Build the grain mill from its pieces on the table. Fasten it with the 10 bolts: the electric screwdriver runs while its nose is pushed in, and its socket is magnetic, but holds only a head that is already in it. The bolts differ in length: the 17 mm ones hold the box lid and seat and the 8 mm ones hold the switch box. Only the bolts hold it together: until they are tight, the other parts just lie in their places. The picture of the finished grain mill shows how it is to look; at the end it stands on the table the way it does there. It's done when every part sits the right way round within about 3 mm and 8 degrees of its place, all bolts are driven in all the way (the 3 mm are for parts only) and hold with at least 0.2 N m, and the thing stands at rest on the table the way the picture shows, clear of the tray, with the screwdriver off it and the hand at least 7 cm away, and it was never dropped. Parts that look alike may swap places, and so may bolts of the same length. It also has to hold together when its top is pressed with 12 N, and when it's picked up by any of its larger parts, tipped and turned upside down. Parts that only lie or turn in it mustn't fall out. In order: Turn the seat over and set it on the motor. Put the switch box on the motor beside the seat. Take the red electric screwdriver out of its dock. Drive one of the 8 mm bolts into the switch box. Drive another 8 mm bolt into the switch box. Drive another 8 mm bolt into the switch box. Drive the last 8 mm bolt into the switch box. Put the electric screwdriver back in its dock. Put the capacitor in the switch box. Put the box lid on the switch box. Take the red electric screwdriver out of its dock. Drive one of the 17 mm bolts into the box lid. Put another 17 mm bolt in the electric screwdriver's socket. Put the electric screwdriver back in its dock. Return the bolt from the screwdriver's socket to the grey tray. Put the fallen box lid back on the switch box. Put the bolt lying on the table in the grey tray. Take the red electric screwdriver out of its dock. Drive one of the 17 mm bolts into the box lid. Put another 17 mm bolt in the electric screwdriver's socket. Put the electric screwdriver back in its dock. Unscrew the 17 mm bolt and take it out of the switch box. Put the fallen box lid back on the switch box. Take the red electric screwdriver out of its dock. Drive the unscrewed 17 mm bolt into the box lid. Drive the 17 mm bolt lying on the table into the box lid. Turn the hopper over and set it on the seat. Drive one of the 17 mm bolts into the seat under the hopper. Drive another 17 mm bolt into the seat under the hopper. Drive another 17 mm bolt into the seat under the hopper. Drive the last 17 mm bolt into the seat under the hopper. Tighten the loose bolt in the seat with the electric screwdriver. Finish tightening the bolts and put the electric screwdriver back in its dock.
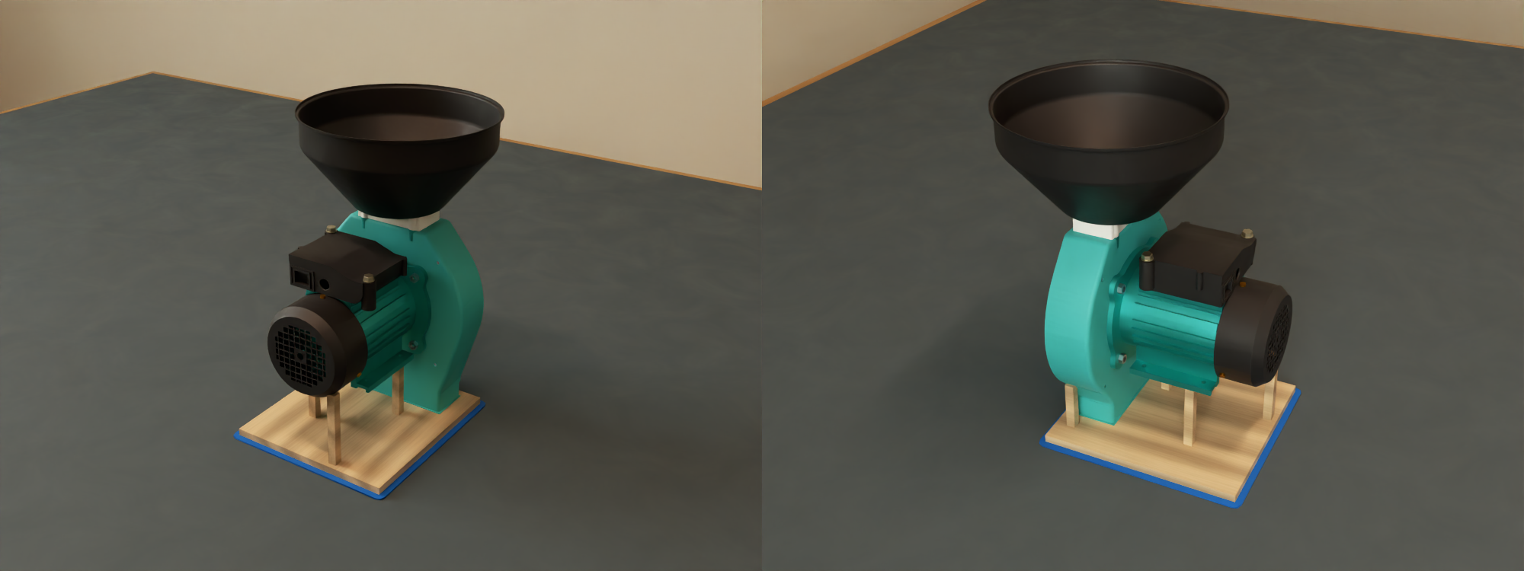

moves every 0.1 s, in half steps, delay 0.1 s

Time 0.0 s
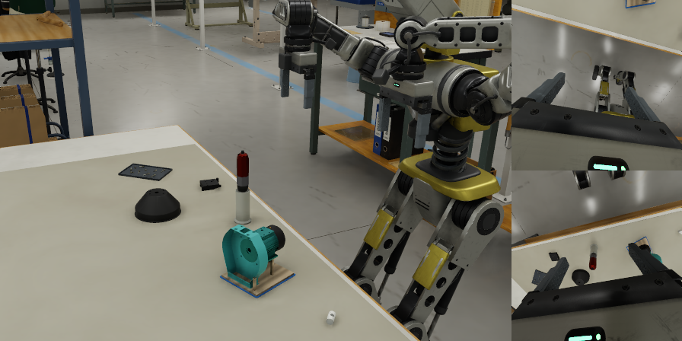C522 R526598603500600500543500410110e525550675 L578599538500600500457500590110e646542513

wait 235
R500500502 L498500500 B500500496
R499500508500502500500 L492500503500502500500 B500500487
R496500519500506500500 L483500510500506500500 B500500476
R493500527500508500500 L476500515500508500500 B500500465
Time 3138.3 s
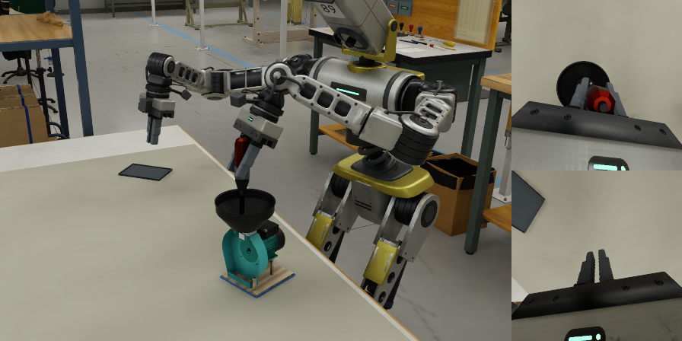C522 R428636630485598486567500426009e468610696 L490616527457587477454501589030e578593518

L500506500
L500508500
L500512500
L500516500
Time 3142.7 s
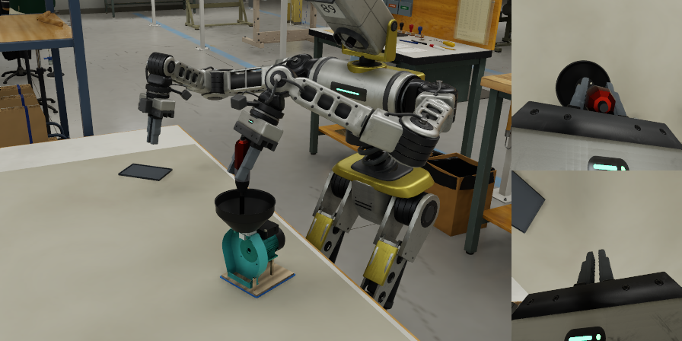C522 R428636630485598486567500426009e468610696 L490617527457587477454501589030e578594518

hold
hold
hold
hold
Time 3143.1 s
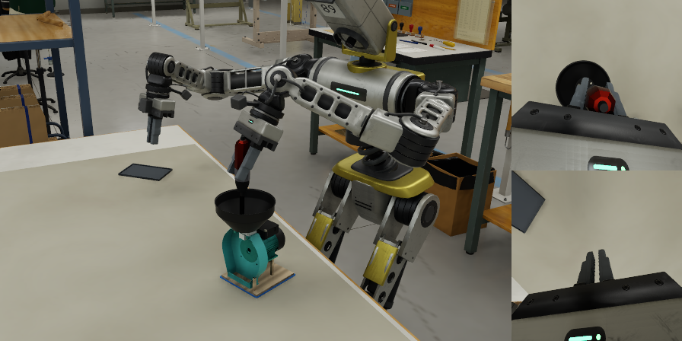C522 R428636630485598486567500426009e468610696 L490617527457587477454501589030e578594518

hold
hold
hold
hold
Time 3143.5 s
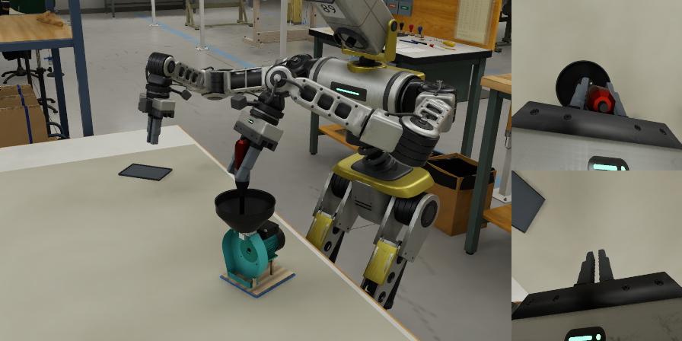C522 R428636630485598486567500426009e468610696 L490617527457587477454501589030e578594518

hold
hold
hold
hold
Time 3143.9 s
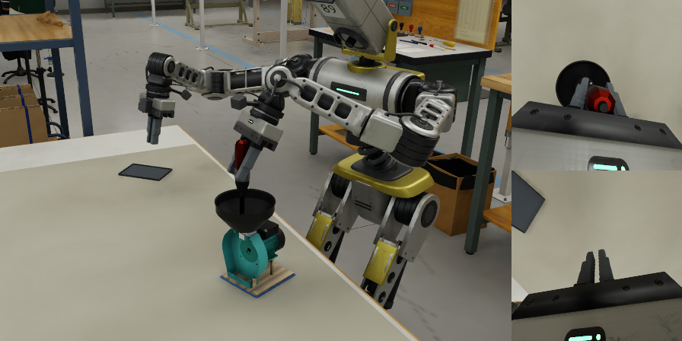C522 R428636630485598486567500426009e468610696 L490617527457587477454501589030e578594518

hold
hold
hold
hold
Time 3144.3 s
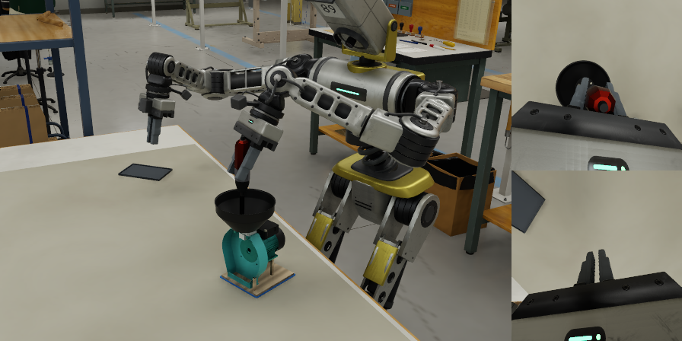C522 R428636630485598486567500426009e468610696 L490617527457587477454501589030e578594518

hold
hold
hold
hold
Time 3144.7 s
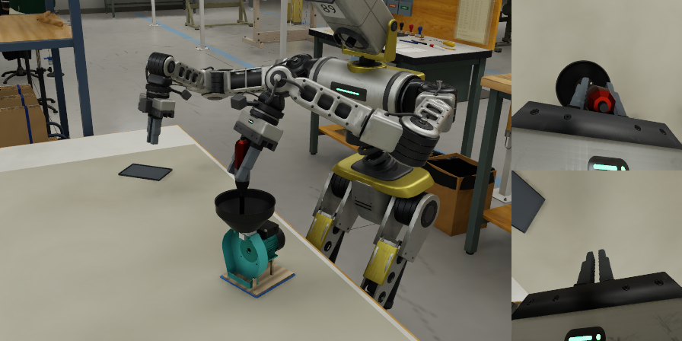C522 R428636630485598486567500426009e468610696 L490617527457587477454501589030e578594518

hold
hold
hold
hold
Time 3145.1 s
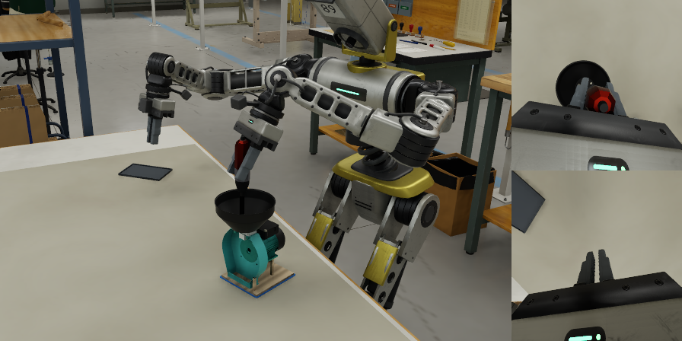C522 R428636630485598486567500426009e468610696 L490617527457587477454501589030e578594518

hold
hold
hold
hold
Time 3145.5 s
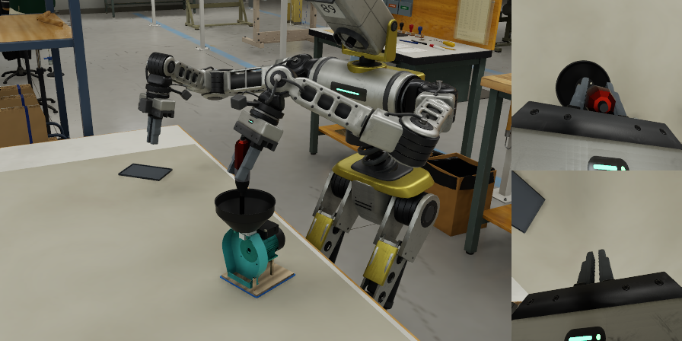C522 R428636630485598486567500426009e468610696 L490617527457587477454501589030e578594518

hold
hold
hold
hold
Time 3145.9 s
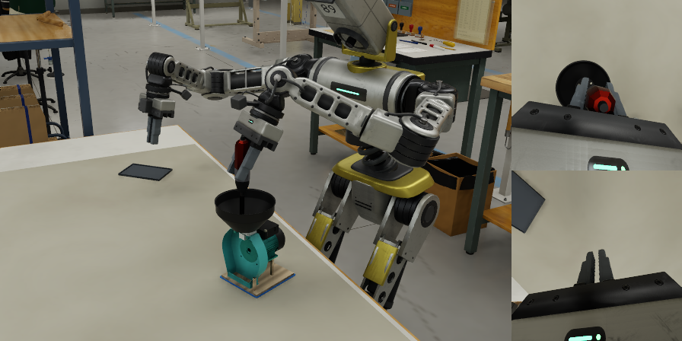C522 R428636630485598486567500426009e468610696 L490617527457587477454501589030e578594518

hold
hold
hold
hold
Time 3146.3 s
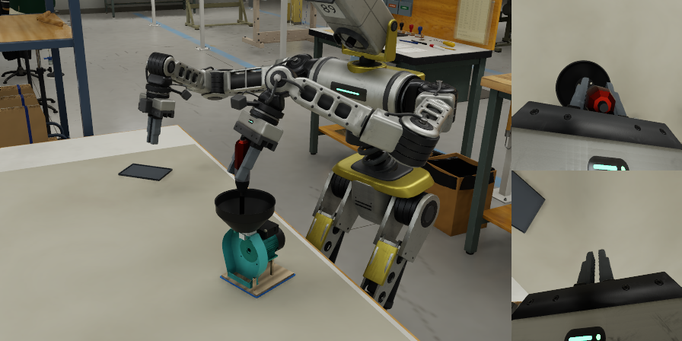C522 R428636630485598486567500426009e468610696 L490617527457587477454501589030e578594518

hold
hold
hold
L500506500
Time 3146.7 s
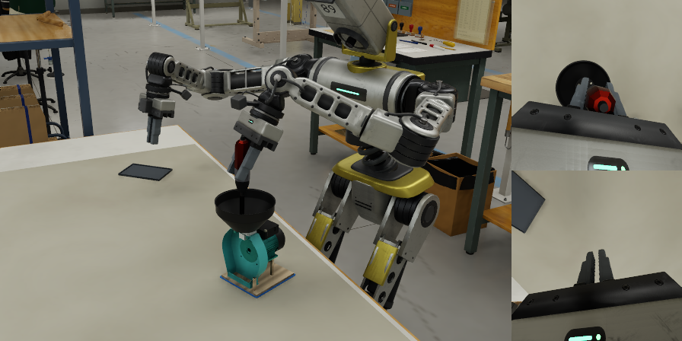C522 R428636630485598486567500426009e468610696 L490617527457587477454501589030e578594518

L500500500
L500494500
L504486498
L509478491
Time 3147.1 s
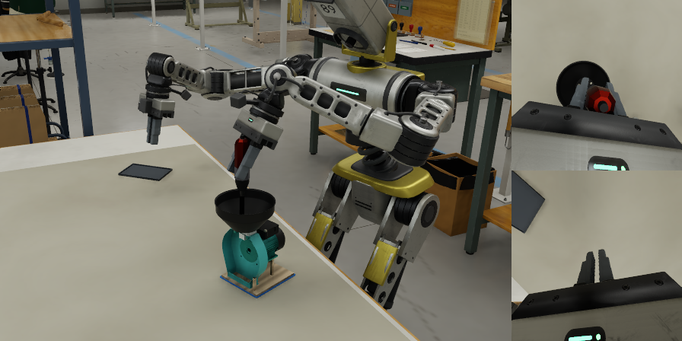C522 R428636630485598486567500426009e468611696 L490616527457587477454500589030e578593518

L518476484
L522486479
L522496479
L520502482
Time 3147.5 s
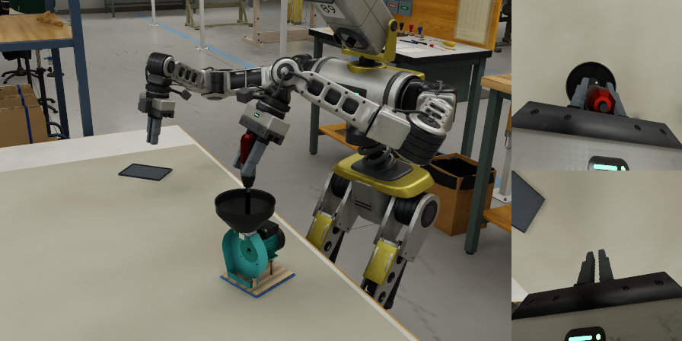C522 R428636630485598486567500426009e468610696 L495613523457587477454501589030e582592516

L512504486
L507504493
hold
L500500500
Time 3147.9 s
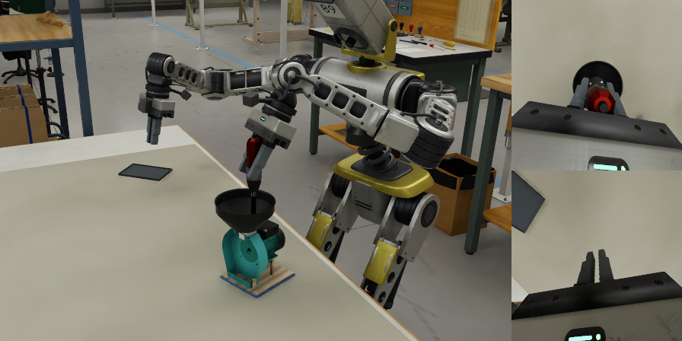C522 R428636630485598486567500426009e468610696 L497614521457587477454501589030e584593515

hold
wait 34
L502500500
L502504500
L502508500
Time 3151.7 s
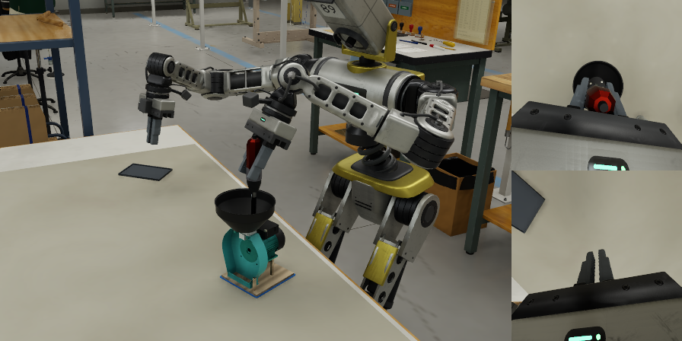C522 R428636630485598486567500426009e468610696 L497615521457587477454501589030e585594515

L502508500
L502506502
L502504502
hold
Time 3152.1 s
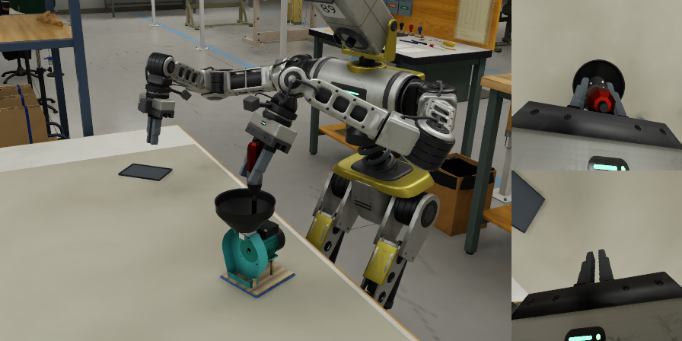C522 R428636630485598486567500426009e468610696 L497616521457587477454501589030e585595515

hold
hold
hold
hold
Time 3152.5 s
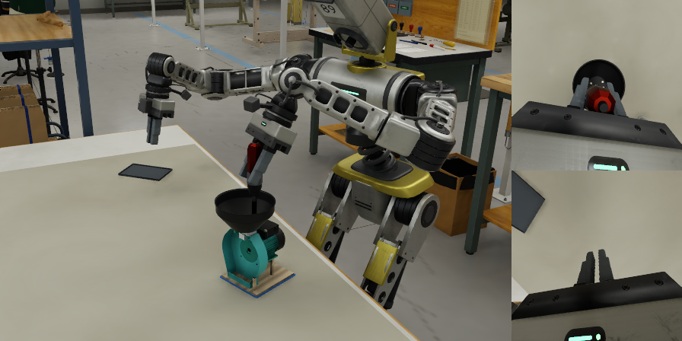C522 R428636630485598486567500426009e468610696 L497616521457587477454501589030e585595515

hold
hold
hold
hold
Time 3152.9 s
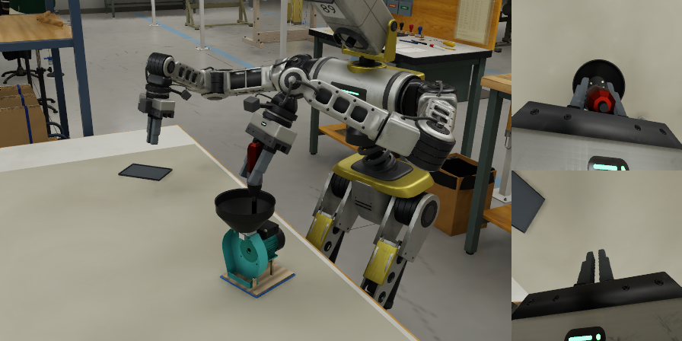C522 R428636630485598486567500426009e468610696 L497616521457587477454501589030e585595515

hold
hold
hold
hold
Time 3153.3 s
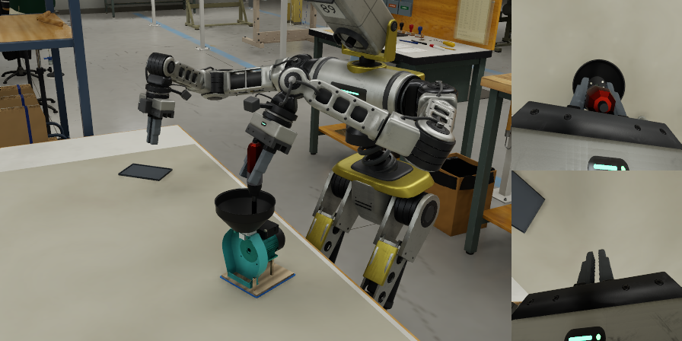C522 R428636630485598486567500426009e468610696 L497616521457587477454501589030e585595515

hold
hold
hold
hold
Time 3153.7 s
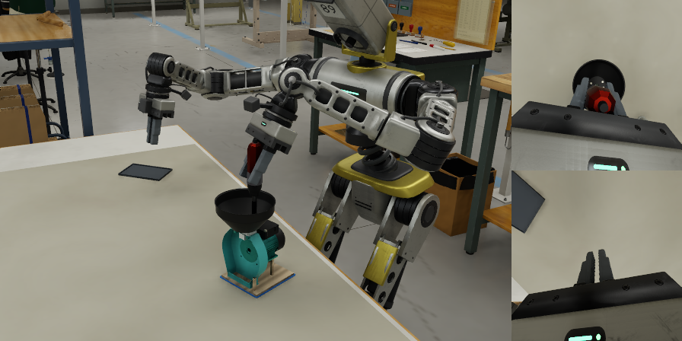C522 R428636630485598486567500426009e468610696 L497616521457587477454501589030e585595515

hold
hold
hold
hold
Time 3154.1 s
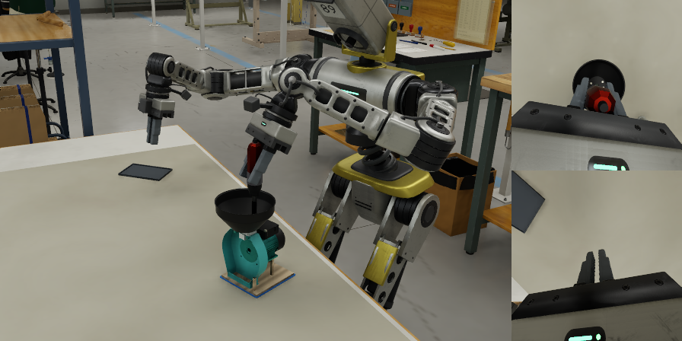C522 R428636630485598486567500426009e468610696 L497616521457587477454501589030e585595515

hold
hold
hold
hold
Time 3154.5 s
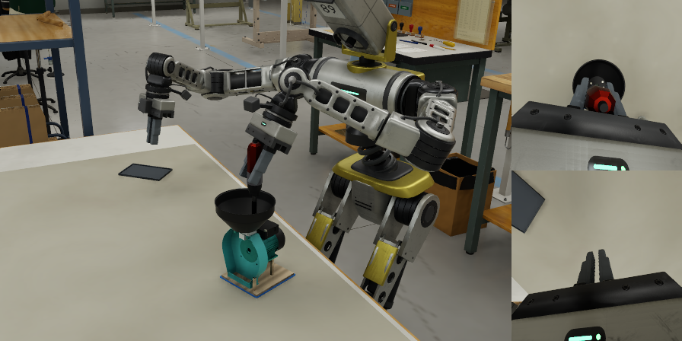C522 R428636630485598486567500426009e468610696 L497616521457587477454501589030e585595515

hold
hold
hold
hold
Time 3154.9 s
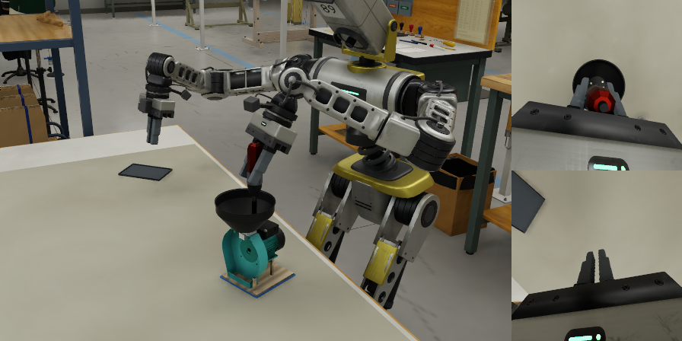C522 R428636630485598486567500426009e468610696 L497616521457587477454501589030e585595515

hold
hold
hold
hold
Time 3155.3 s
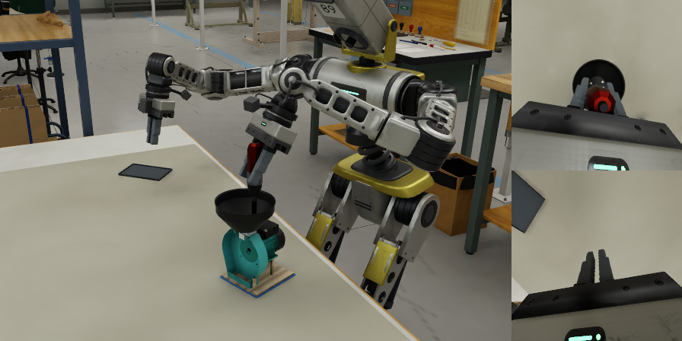C522 R428636630485598486567500426009e468610696 L497616521457587477454501589030e585595515

hold
hold
hold
hold
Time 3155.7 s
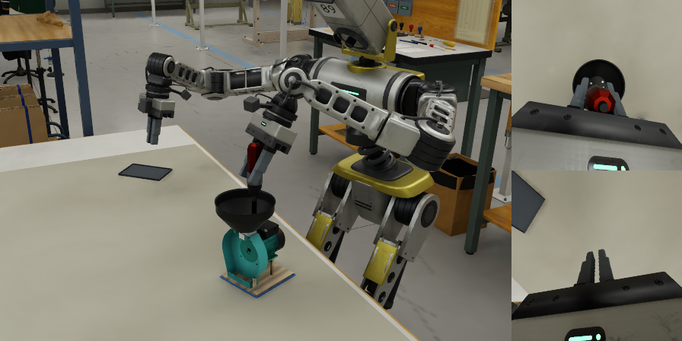C522 R428636630485598486567500426009e468610696 L497616521457587477454501589030e585595515

L500502500
L500504500
L500508500
L500514500
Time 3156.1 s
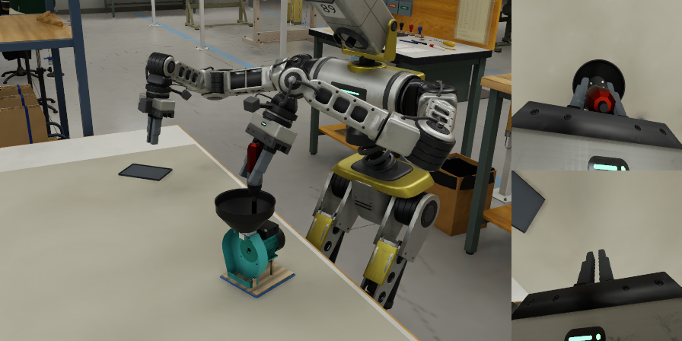C522 R428636630485598486567500426009e468610696 L497616521457587477454501589030e585595515

L500514500
L500512500
L500512500
hold
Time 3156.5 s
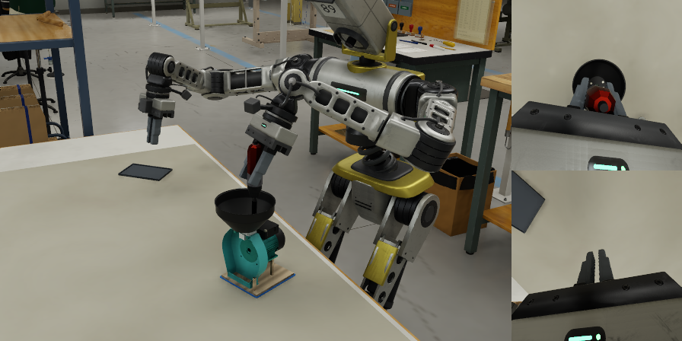C522 R428636630485598486567500426009e468610696 L497617521457587476452500588030e585595515

hold
hold
hold
hold
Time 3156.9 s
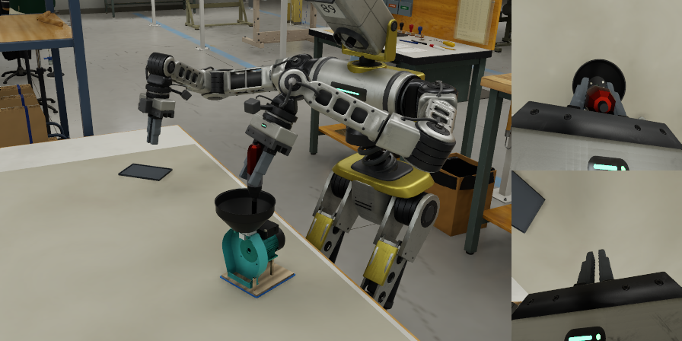C522 R428636630485598486567500426009e468610696 L497617521457587476452500588030e586595515

hold
hold
hold
hold
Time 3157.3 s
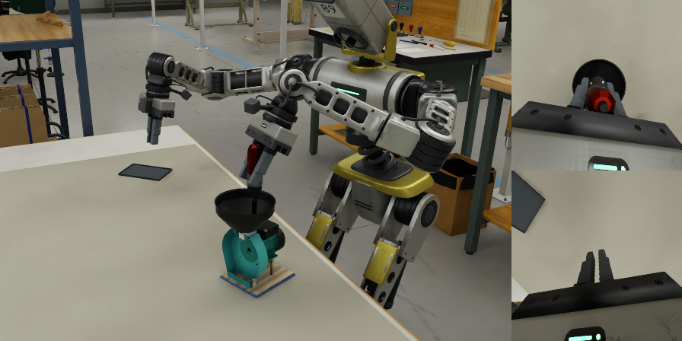C522 R428636630485598486567500426009e468610696 L497617521457587476452500588030e585595515

hold
hold
hold
hold
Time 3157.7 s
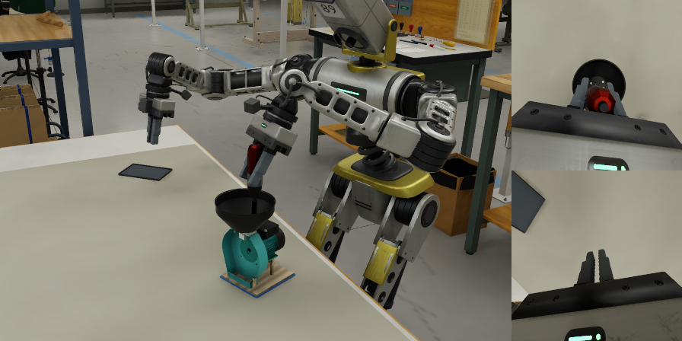C522 R428636630485598486567500426009e468610696 L497617521457587477454501589030e586595515

hold
hold
hold
hold
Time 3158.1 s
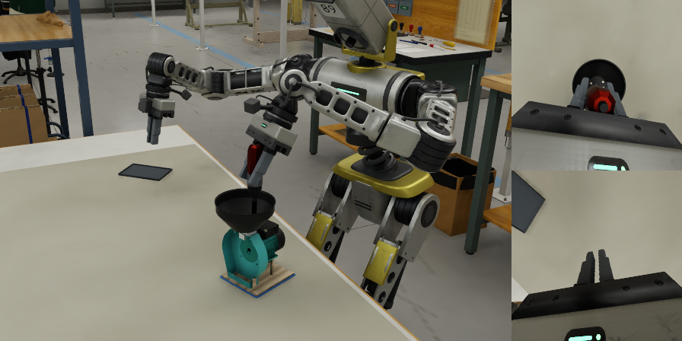C522 R428636630485598486567500426009e468610696 L497617521457587477454501589030e586595515

hold
hold
hold
hold
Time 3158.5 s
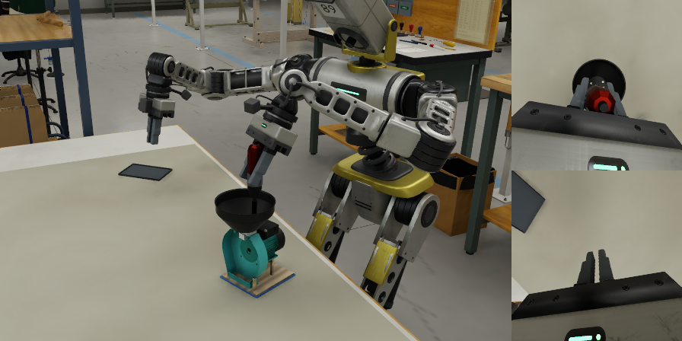C522 R428636630485598486567500426009e468610696 L497617521457587477454501589030e586595515

hold
hold
hold
hold
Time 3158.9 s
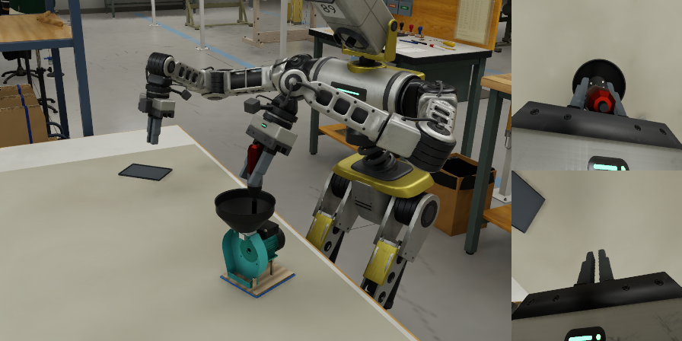C522 R428636630485598486567500426009e468610696 L497617521457587477454501589030e586595515

hold
hold
hold
hold
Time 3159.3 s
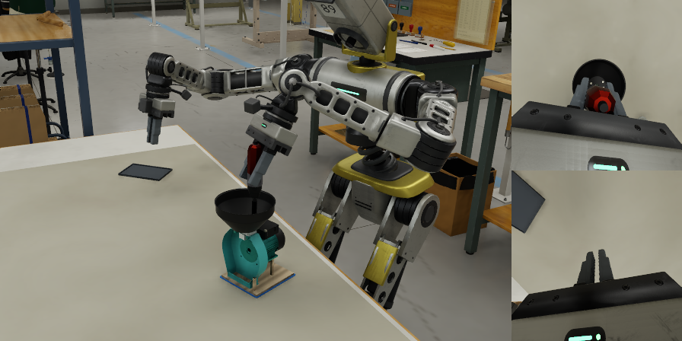C522 R428636630485598486567500426009e468610696 L497617521457587477454501589030e586595515

hold
hold
hold
hold
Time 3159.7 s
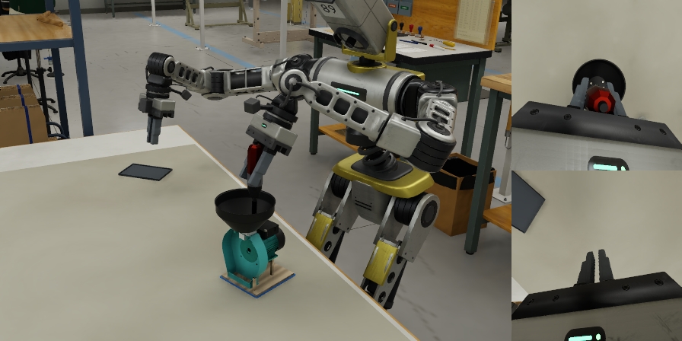C522 R428636630485598486567500426009e468610696 L497617521457587477454501589030e586595515

hold
hold
hold
hold
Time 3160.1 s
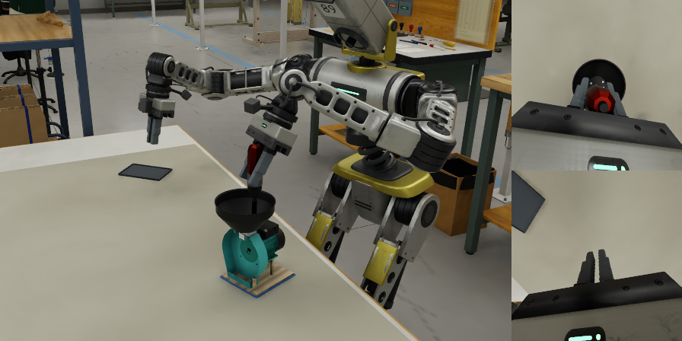C522 R428636630485598486567500426009e468610696 L497617521457587477454501589030e586595515

hold
hold
hold
hold
